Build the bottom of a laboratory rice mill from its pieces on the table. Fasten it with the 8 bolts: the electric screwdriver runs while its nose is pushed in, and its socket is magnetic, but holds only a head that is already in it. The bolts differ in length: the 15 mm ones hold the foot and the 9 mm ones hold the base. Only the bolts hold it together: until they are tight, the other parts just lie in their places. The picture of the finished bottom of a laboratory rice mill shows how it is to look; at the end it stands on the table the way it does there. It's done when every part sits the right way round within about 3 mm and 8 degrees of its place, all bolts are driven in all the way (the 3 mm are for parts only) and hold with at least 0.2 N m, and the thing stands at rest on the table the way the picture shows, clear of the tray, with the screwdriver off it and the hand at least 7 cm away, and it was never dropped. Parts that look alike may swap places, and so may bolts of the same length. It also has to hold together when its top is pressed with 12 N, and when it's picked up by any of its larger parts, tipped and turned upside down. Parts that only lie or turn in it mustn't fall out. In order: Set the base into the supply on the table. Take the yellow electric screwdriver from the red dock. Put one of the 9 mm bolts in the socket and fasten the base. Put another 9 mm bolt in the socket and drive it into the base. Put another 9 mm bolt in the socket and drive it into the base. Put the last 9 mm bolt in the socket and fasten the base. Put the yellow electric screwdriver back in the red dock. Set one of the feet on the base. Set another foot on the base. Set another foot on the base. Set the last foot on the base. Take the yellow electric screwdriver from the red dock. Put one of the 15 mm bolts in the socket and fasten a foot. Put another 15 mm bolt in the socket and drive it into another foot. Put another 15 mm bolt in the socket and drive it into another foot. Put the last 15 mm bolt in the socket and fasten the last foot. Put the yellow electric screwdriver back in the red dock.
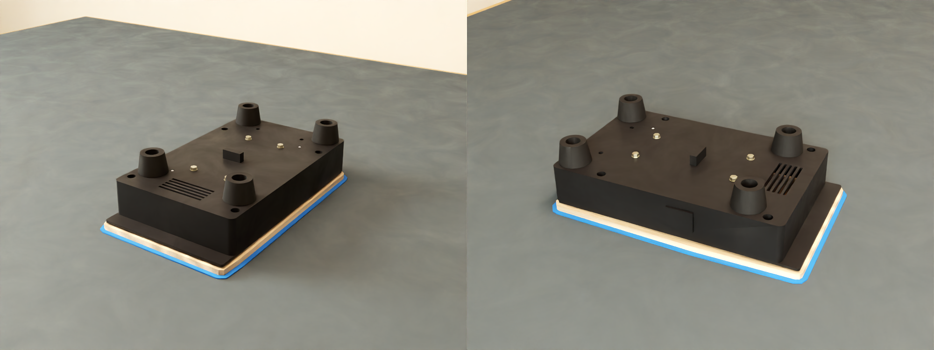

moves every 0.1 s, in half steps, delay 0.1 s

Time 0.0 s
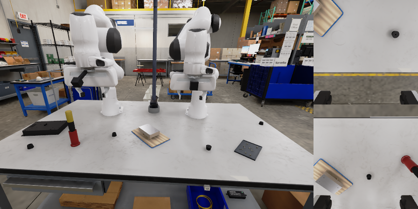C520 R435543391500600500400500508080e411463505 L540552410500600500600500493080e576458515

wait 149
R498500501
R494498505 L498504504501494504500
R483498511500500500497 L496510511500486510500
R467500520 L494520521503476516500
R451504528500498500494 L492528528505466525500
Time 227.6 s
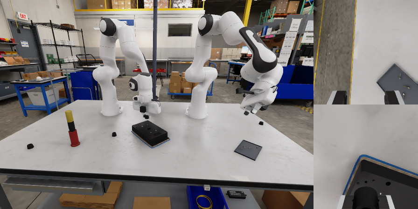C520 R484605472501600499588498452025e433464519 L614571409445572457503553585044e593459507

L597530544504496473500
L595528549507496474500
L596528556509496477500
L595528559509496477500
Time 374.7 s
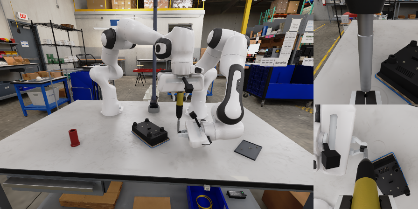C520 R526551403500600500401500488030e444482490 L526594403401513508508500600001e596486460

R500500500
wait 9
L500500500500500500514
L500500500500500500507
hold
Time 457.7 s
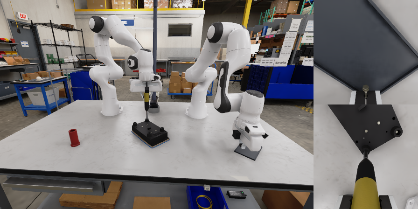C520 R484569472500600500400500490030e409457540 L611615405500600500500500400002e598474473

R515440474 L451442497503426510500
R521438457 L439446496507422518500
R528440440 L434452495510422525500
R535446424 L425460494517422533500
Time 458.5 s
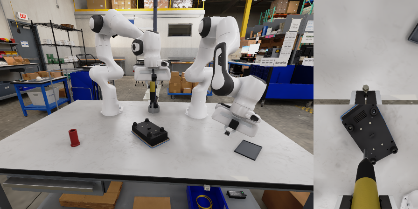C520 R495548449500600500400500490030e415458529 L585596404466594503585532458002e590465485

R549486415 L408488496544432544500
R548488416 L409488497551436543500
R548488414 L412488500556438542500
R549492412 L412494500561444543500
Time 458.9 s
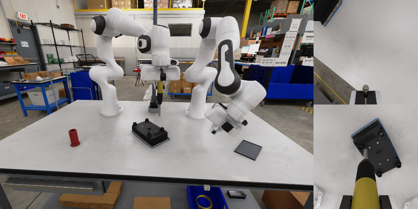C520 R505545431500600500400500490030e423462513 L565592403437577505577562518002e590467482

R552498415 L412498500564448543500
R557500421 L413500502569454542500
R558502429 L414500503573458541500
R552502441 L418504501574466540500
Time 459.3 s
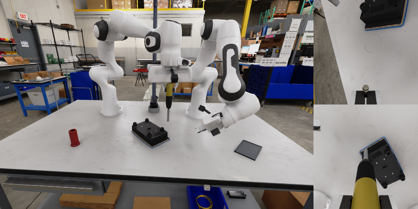C520 R516544414500600500400500490030e433471497 L546591403415552507540557571002e590471475

R543502454 L425508497572472539500
R531502472 L438512500562480534500
R520504483 L450512502551488527500
R509502492 L467510501537492519500
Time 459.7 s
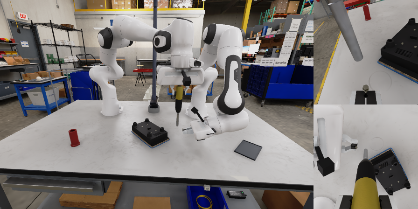C520 R525545404500600500400500490030e440481488 L530592404403524508512518598002e592480465

L482508500523496512500
L493504498
L499504498503500503500
L500502500
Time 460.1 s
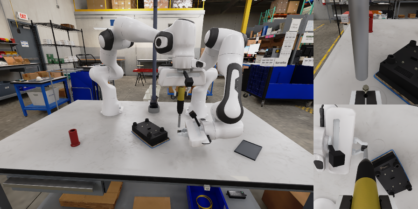C520 R526545403500600499400500490030e441483487 L525593404401513508508500600002e593484460

hold
hold
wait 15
R501500502
R498506504
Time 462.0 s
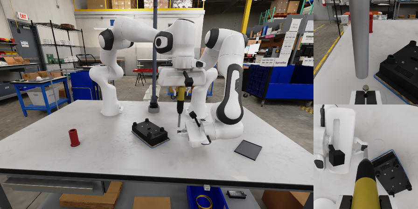C520 R526545403500600499400500490030e441483487 L525594404401512508508500600002e593485460

R497512505
R497516503
R498516501
R497514500
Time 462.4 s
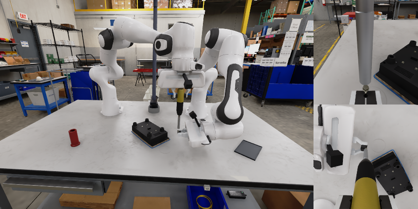C520 R526548403500600499400500490030e441482488 L525594404401512508508500600002e593485460

R500510500 L500498500
R500506500
R500504500
hold
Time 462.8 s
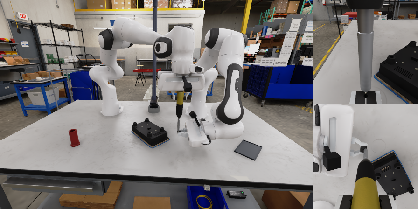C520 R526551403500600499400500490030e441482487 L525593403401513508508500600002e593485460

R500500500500484500500
R500500500500448500500
R500502500500416500500
R500502500500404500500
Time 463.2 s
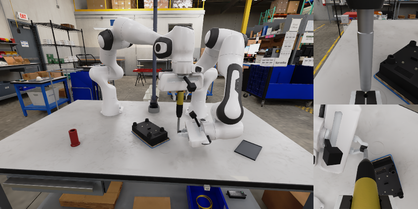C520 R526551403500600500406500465030e441482487 L525594404401512508508500600001e593485460

R501502502500402500500
R501502502500402500500
R501502502502402499500
R500500503502402499500
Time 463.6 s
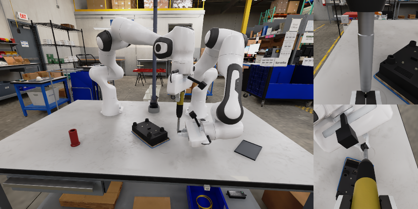C520 R526551403500600499454499411030e439483485 L525593404401512508508500600001e593485460

R500500503502418499500
R501500502502456499500
R501500502502502499500
R501500502502552499500
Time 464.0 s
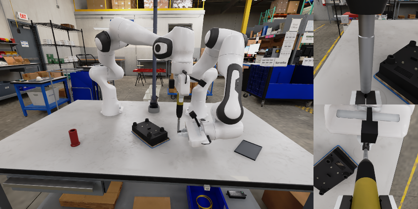C520 R526551404500600499498499400030e437483484 L525593404401512508508500600001e593485460

R500498503502586499500
R500500503502598499500 L500500500
R501500502502598499500
R500500500503598500500
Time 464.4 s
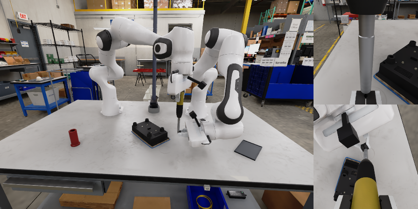C520 R526551404500600499441499419030e438482485 L526594404401512508508500600001e593485460

R500500500503598500500
R498500501502598499500
R498500501500582500500
R500500500500544500500
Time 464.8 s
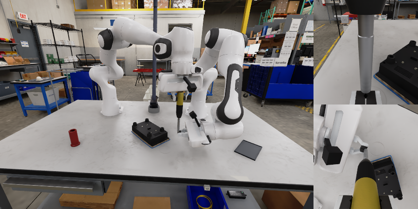C520 R526551404501600499402500479030e440482487 L525594404401512508508500600001e593485460

hold
R499502498
R500502500501500502500
hold
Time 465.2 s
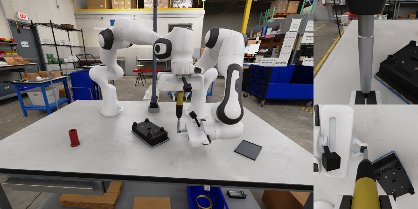C520 R526551404501600499400501490030e441482488 L525594404401513508508500600002e593485460

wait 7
L500500500500500500515
L500500500500500500507
hold
hold
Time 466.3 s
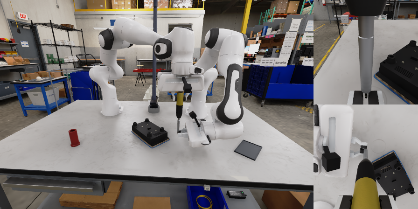C520 R526552404500600500400500490030e441482487 L525594404401513508508500600013e593485460

L502500499500500500497
hold
R500492500 L500500500
R500484500
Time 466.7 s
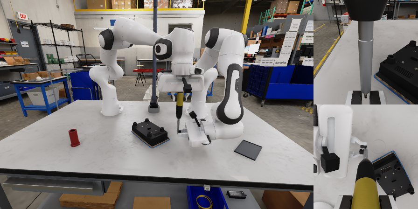C520 R526552404500600499400500490030e441482488 L525593403401513508508500600009e593485460

R500478500
R491470505
R478468508 L500502500500500500506
R460470518 L504500499
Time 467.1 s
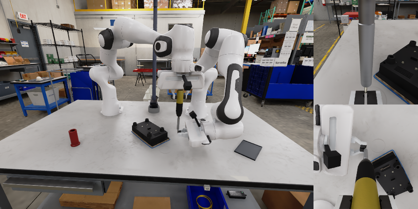C520 R525549404500600499400500490030e440481488 L525593404401512508508500600003e593485460

R445474528 L512498498
R430484538 L519492497
R419494546500500500500 L524488498
R416510552 L527486498
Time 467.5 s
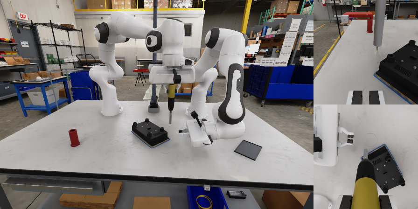C520 R514544409500600499400500490030e433472496 L528593403401513508508500600008e594484460

R418524552 L533486499
R427542547 L531488500
R438554541 L528488500
R450558531 L520492499
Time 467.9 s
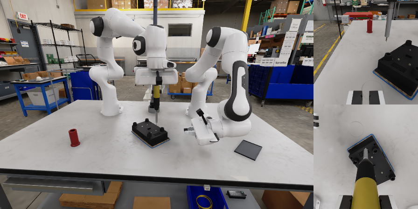C520 R498549420501600499400501490030e423463509 L534590403401513508508500600008e596482463

R464554525 L513494497
R478542518 L506496498
R491528510
R498514504 L500500500
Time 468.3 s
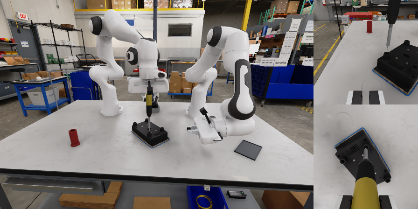C520 R490560426500600499400500490030e421462512 L537589403401513508508500600008e597482463

hold
hold
hold
hold
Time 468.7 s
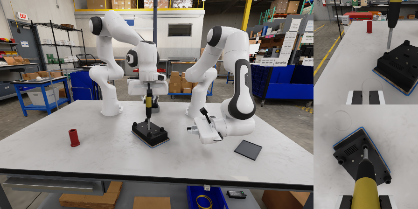C520 R489562426500600499400500490030e421462511 L537589403401513508508500600008e597482463

hold
hold
hold
hold
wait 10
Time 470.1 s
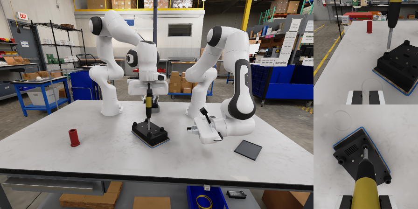C520 R489562426500600499400500490030e421462511 L537589403401513508508500600008e597482463

R500500500
R502504499
R503510497
R503514497
R502514499
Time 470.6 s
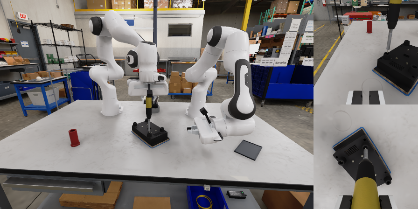C520 R490563426500600499400500490030e422462511 L537589403401513508508500600008e597482463

R500512500
R500512500
R500514500
R500516500
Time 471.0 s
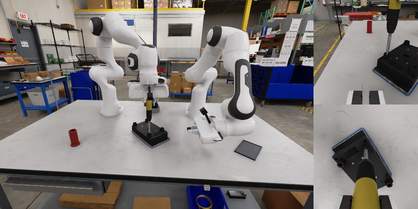C520 R490567426500600499400500490030e422463509 L537589403401513508508500600008e597482463

R500516500
R500516500
R500516500
R500516500
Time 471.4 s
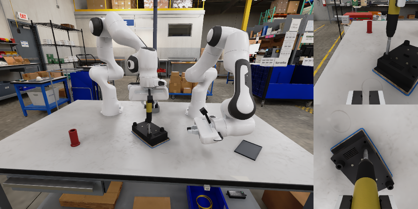C520 R490569426500600500400500490030e423463508 L537589403401513508508500600008e597482463

hold
R498510501
hold
hold
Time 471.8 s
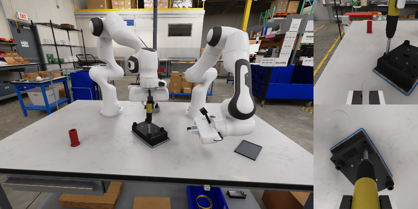C520 R490570426500600500400500490030e423464507 L537589403401513508508500600008e597482463

hold
hold
hold
hold
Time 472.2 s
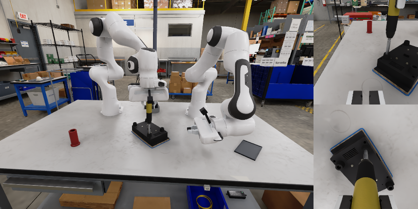C520 R490570426500600500400500490030e423464507 L537589403401512508508500600008e597482463

hold
hold
R498510501
R500512500
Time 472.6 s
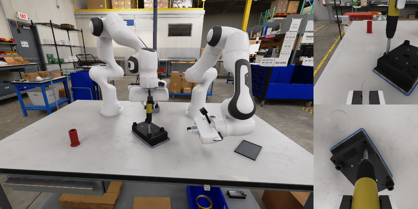C520 R490570426500600500400500490030e423464507 L537589403401513508508500600008e597482463

hold
hold
R498510501
hold
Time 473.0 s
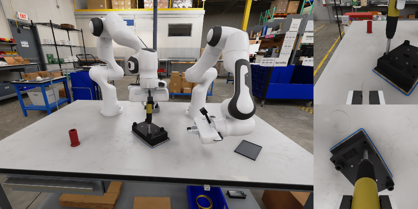C520 R490570426500600500400500490030e423464507 L537589403401513508508500600008e597482463

R498510501
hold
hold
R500512500
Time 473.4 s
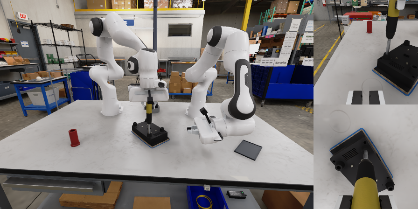C520 R490571426500600500400500490030e423464507 L537589403401513508508500600008e597482463

hold
R498510501
R498510501
hold
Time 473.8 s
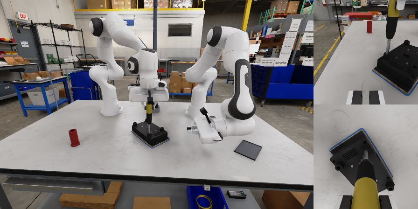C520 R490571426500600500400500490030e423464507 L537589403401513508508500600008e597482463

hold
R498510501
hold
R500510500
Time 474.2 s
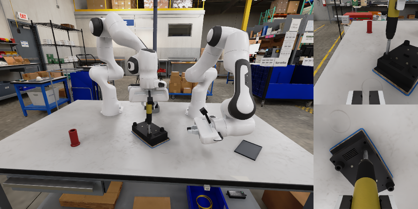C520 R490571426500600500400500490030e423464507 L537589403401513508508500600008e597482463

R500510500
hold
R498512501
hold
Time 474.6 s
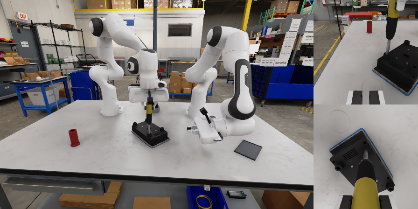C520 R490571426500600500400500490030e423464507 L537589403401513508508500600008e597482463

hold
hold
hold
hold
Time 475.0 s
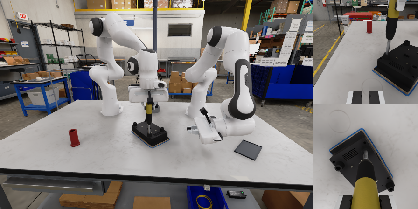C520 R490571426500600500400500490030e423464507 L537589403401513508508500600008e597482463

hold
hold
R499512498
hold
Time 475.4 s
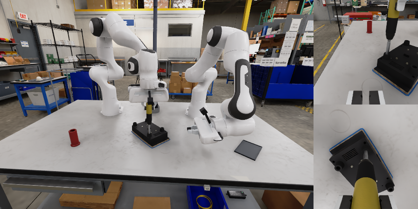C520 R490571426500600500401500490030e423464507 L537589403401513508508500600008e597482463

hold
R498512501
L504496499
L510492497
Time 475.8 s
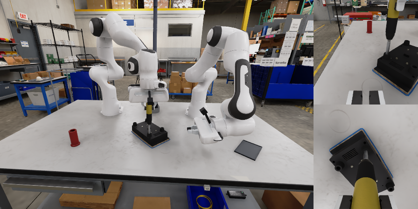C520 R490571426500600500400500490030e423464507 L537589403401513508508500600008e597482463

L522484498
L532476497
L543466495
L550462495
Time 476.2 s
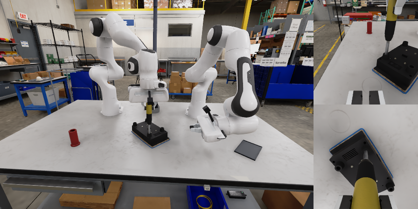C520 R490571426500600500400500490030e423464507 L541585402401513508508500600008e598480466

L553462495
L546464499500500500500
L534472498
L523482499
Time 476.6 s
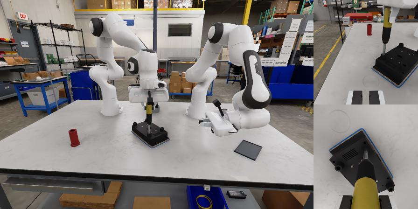C520 R490571426500600500400500490030e423464507 L551577401401513507507500600008e600476471

L513492500
hold
L500500500
hold
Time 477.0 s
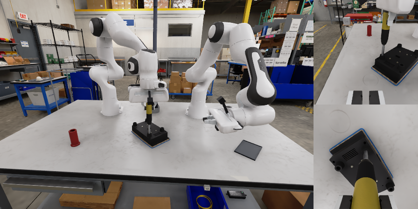C520 R490571426500600500400500490030e423464507 L555575401401513507507500600008e600475472

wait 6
R498510501
R500506500
R500502500
R500494500
R497484500
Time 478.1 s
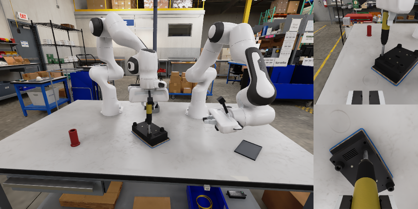C520 R490571426500600500400500490030e423464507 L555575401401513507508500600008e600475472

R492472499499496498500
R480454498500490500500
R465446498500486503500
R448444497498480501500
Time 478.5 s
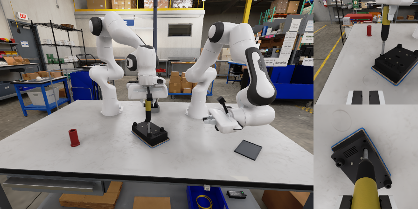C520 R488566426501600500401501487030e421462510 L555575401401513508508500600008e600475472

R431448495500474500500
R415456495501470502500
R402464495501468502500
R395472499500466500500
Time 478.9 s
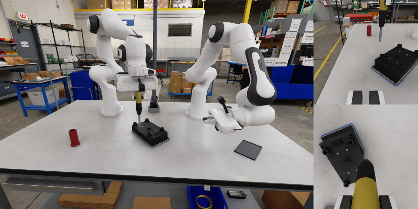C520 R474555425500600499405500468030e415459519 L555575401401513507508500600008e600475472

R389478498500466500500
R389482498501468502500
R391486497501468502500
R392488496501466502500
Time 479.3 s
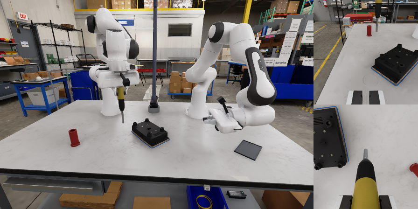C520 R452551424501600499416500445030e409457529 L555575401401513507508500600008e600475472

R394490494500466500500
R394492494500468500500
R394494494498468501500
R395496496500468503500
